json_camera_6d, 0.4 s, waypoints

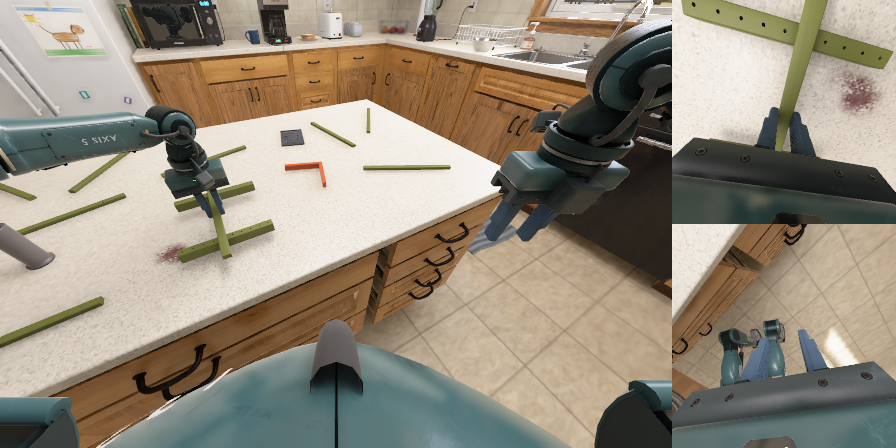R 265 12 342, 0 71 71, 100 1 0, 40. L -301 -33 559, 0 70 71, -88 34 -34, 17. Base. Head 0 45. Camera 428, 0 -71 -71
{"right": {"position": [0.265, 0.012, 0.342], "rotation": [0.006, -0.708, 0.706, 1.000, 0.006, -0.002], "gripper": 0.040}, "left": {"position": [-0.301, -0.033, 0.559], "rotation": [0.482, 0.623, -0.616, -0.876, 0.344, -0.338], "gripper": 0.017}, "base": [0.000, 0.000, 0.000], "head": [0.001, 0.784]}

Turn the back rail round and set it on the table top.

{"right": {"position": [0.265, 0.012, 0.342], "rotation": [0.006, -0.708, 0.706, 1.000, 0.006, -0.002], "gripper": 0.040}, "left": {"position": [-0.301, -0.019, 0.573], "rotation": [0.473, 0.618, -0.627, -0.881, 0.339, -0.330], "gripper": 0.000}, "base": [0.000, 0.000, 0.000], "head": [-0.001, 0.784]}
